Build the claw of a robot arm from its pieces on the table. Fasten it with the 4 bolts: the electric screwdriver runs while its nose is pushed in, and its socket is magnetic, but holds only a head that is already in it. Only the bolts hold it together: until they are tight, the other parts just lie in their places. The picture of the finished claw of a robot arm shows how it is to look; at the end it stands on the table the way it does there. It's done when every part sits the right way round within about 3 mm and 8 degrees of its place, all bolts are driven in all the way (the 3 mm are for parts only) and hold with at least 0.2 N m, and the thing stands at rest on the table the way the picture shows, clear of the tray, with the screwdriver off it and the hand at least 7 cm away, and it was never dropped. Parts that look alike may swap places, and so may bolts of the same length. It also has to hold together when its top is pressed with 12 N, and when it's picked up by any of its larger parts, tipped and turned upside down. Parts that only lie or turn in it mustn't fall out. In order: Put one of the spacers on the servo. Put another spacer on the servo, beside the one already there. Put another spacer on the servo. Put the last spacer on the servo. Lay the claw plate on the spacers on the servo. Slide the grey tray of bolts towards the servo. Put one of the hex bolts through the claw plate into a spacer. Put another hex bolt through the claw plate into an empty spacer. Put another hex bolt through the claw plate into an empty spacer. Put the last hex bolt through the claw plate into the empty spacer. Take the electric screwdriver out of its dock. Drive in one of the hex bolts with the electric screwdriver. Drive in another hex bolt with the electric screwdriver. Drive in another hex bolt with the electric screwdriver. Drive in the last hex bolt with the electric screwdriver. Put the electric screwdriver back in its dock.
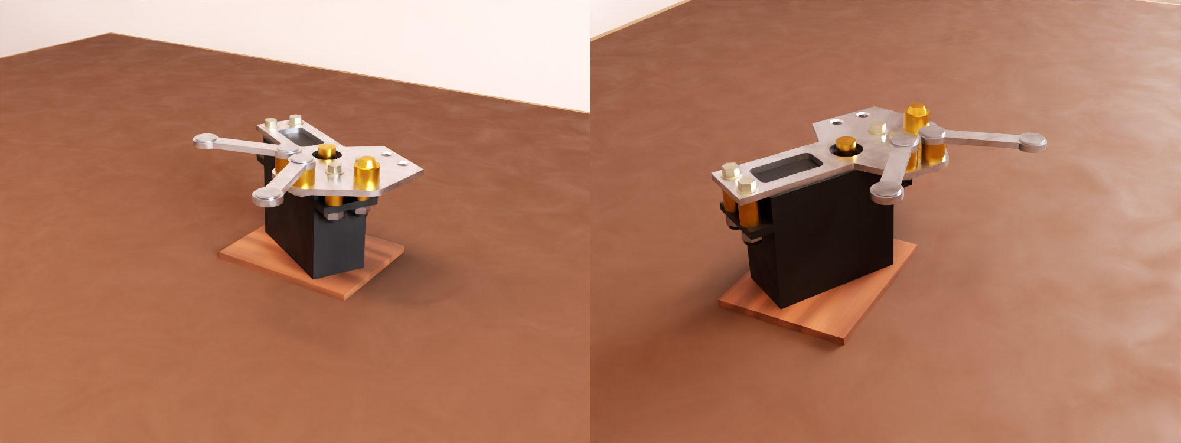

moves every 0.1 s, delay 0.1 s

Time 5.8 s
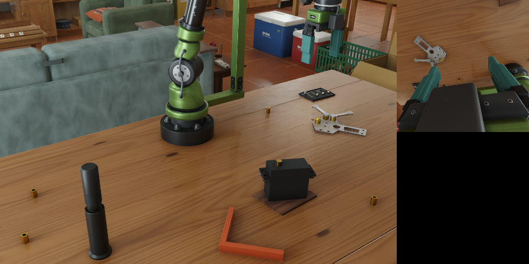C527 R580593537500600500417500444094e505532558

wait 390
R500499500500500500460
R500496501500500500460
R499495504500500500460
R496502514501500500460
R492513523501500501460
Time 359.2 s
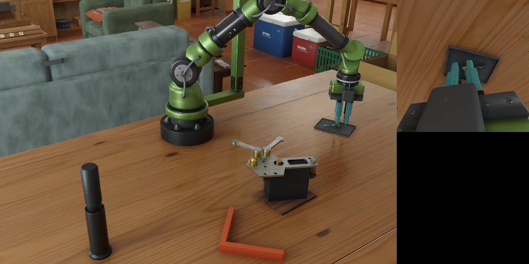C527 R611655567500600499401500514015e547556555

R500506500
R500505500
R499505500
R499506500
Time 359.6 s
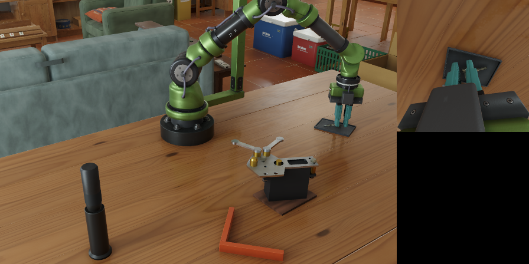C527 R611657567500600499401500514015e548557555

R500506500
R500506500
R500505500
hold
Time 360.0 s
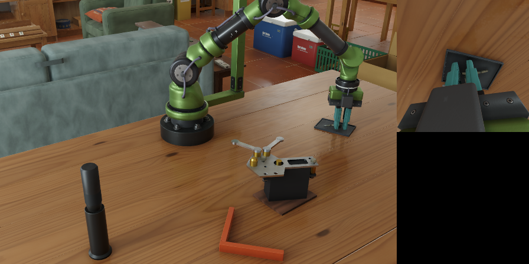C527 R611660567500600499401500514015e549558555

hold
R500500500
hold
Re500498509
hold
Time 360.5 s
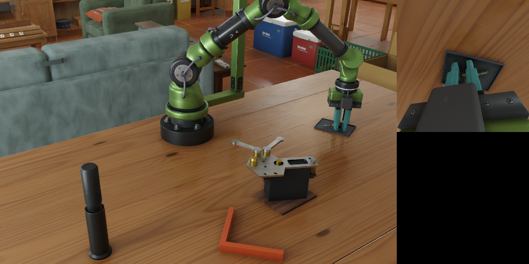C527 R611660567500600499401500514015e549558557

hold
hold
hold
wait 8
R500500500501500500500
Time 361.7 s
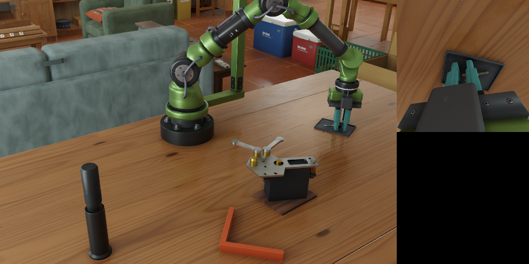C527 R611660567500600499401500514015e548558558

R500500500501500501500
hold
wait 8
R500500499
R500500499499500500500
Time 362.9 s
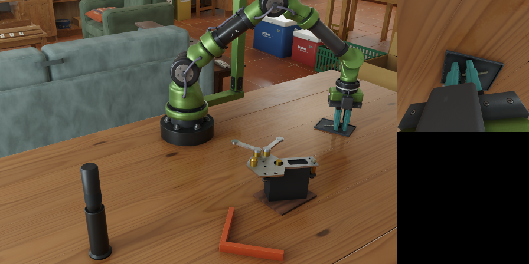C527 R611660567499600500401499514015e549558557

hold
R500500500499500500500
R500500500
hold
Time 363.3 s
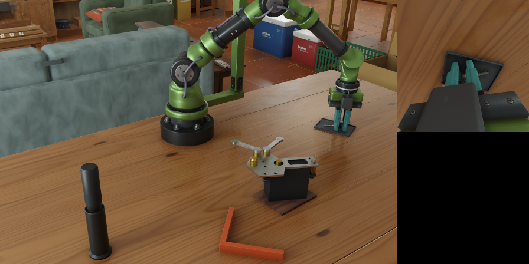C527 R611660566499600499401499514015e549558558

hold
hold
hold
hold
R500500500500500500485
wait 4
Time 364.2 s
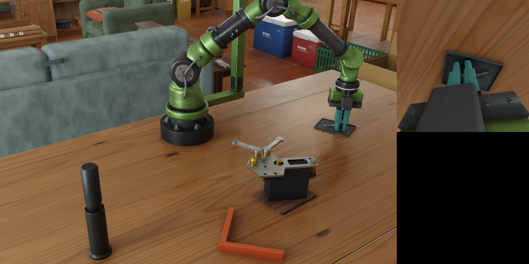C527 R611660566499600499401499514009e549558558

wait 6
R500496499
R501492498
R500485495498500500500
R497478491495501501500
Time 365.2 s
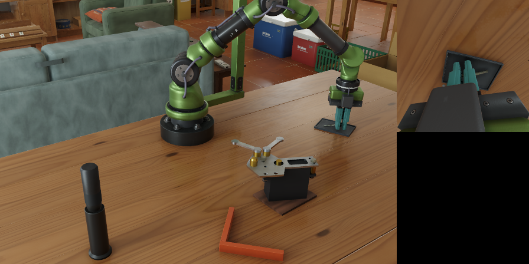C527 R611658566499600498401499514009e547556558

R490477480490502503500
R483480468486502505500
R480483464484503506500e490490503
R480484463484504506500
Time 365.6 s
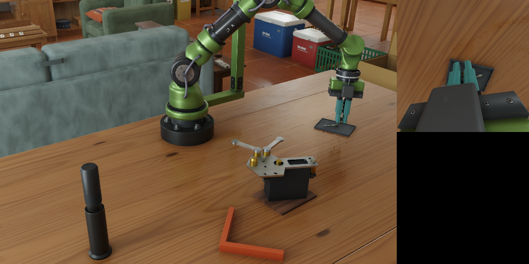C527 R606648555494598482401497517009e542551560

R481485464483503506500e494494499
R482486465483503505500
R482486466483503505500e496497499
R482486467483503506500
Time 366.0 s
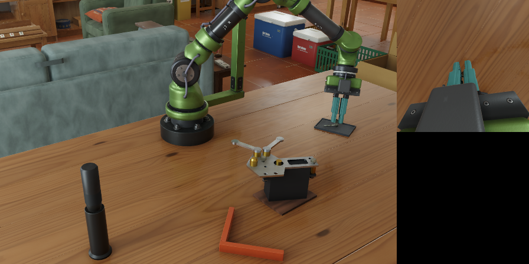C527 R598642539485590459403495523009e540549560

R482486467483503506500e499499500
R482486467483503505500e499499496
R483486468483503505500
R483487469483503505500
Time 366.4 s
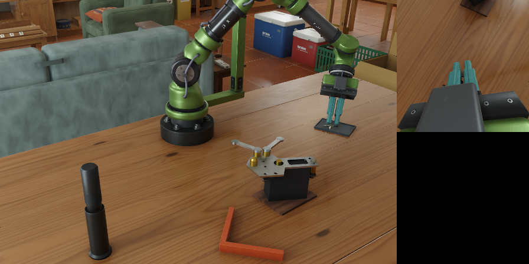C527 R590636525477575438404494529009e539549560

R482487469483503505500e502502498
R481486469484503506500
R481485468484503506500
R481485468483503505500
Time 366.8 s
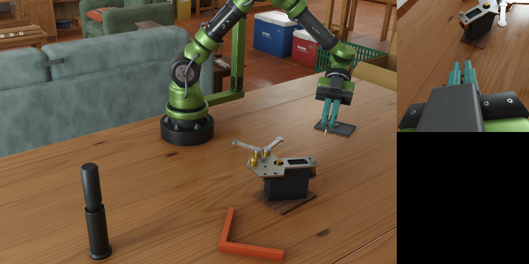C527 R582629511468555423406494535009e540549559

R481485467483503505500
R481485467483503505500e506505496
R480486465484504505500
R480487464484503505500
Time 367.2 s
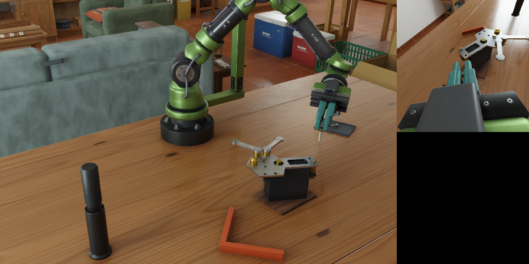C527 R574623496461531413408497540009e542551558

R482491467486502505500
R485496472489502504500
R490502482493501502500
R496507492
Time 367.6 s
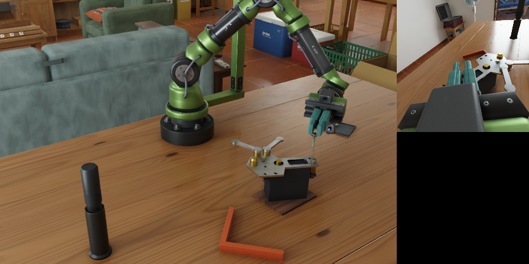C527 R566620481456511411410500544009e546555556

R499506498
hold
hold
hold
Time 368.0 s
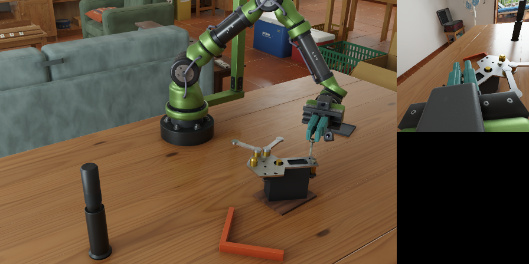C527 R566622481456511411410500544009e547556555

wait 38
R500501500
R500502499500501500500
R500504499
R500505500
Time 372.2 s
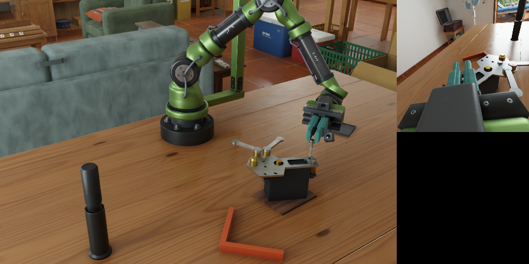C527 R566623481456511411411500545009e547557555

R500504500
hold
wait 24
R500501500
R500502500
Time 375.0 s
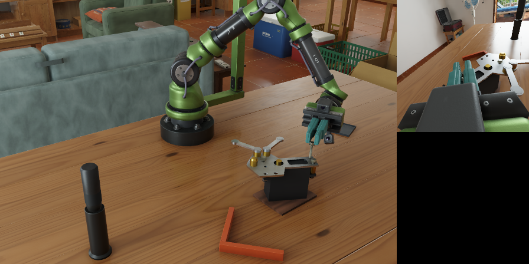C527 R566624481456511411410500545009e548557555

R500503500
R500503500
R500502501
R500502501
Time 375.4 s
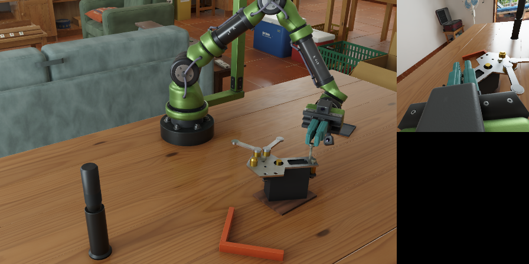C527 R566625481456511411410500545009e548558555

R500503501
R500505500
R500505500
R500505499
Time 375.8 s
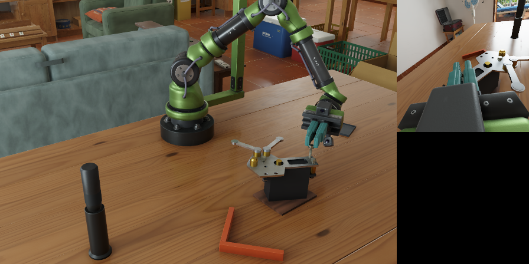C527 R566627481456511411411500545009e549559555

R500505499
R500505500
R500505500
R500506500
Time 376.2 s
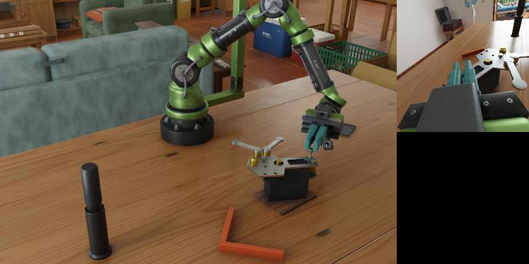C527 R566629481456511411410500545009e550560554

R500506500
R500505500
R500504500
R500503500
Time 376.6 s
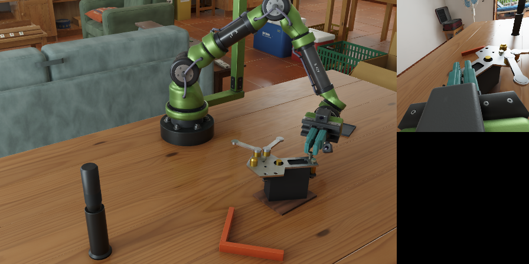C527 R566631481456511411411500545009e551562554

hold
hold
hold
Re504503514
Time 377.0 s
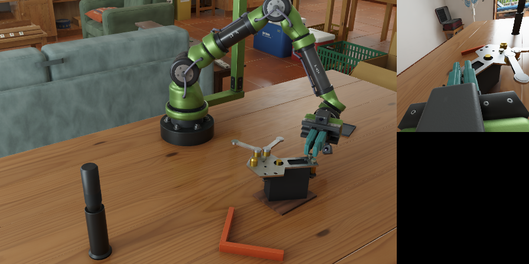C527 R566632481456511411411500545009e552562554

hold
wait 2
R500500500500500500514
R500500500500500500509
hold
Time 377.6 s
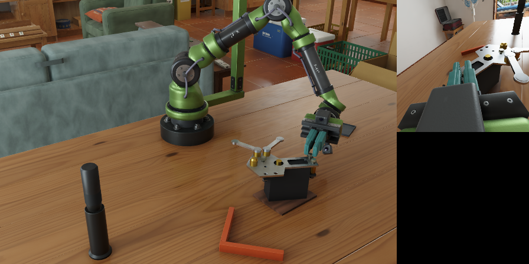C527 R566632481456511411411500545009e553563557

hold
hold
hold
hold
